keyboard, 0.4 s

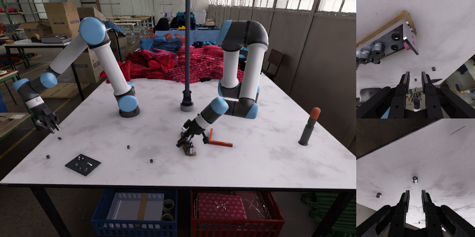R -726 610 912, 39 91 -16, 39 0 92, 26. L 6 606 767, -64 77 3, -21 -13 -97, 26. Camera 686, -1 52 85, 100 1 0

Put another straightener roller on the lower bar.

L> a85 f5 s33 k5 e9 l23
